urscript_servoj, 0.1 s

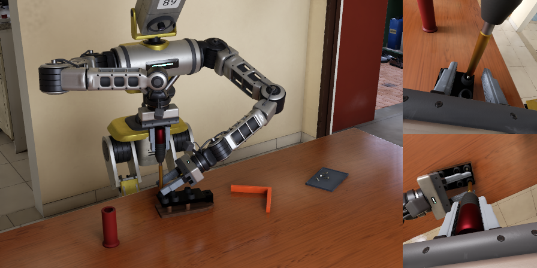R joints 103 38 -96 109 -80 88 76, 407 -126 215, 0 0 -100, -10 -99 0, 32. L joints 69 21 -99 86 -47 27 -72, 407 -121 77, -9 -88 -47, -99 11 0, 44. Torso joints 379. Base. Camera 1903 -668 916, -84 38 -39, 41 91 0
servoj([1.8026, 0.6682, -1.6768, 1.9036, -1.3895, 1.5440, 1.3283]) # right
rq_move(181) # right
servoj([1.2092, 0.3689, -1.7353, 1.5078, -0.8253, 0.4638, -1.2584]) # left
rq_move(154) # left
set_torso([0.379])
set_base([0.000, 0.000, 0.0000])

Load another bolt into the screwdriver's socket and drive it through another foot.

servoj([1.7969, 0.6688, -1.6802, 1.9057, -1.3960, 1.5383, 1.3297]) # right
rq_move(205) # right
set_base([0.000, 0.000, 0.0002])
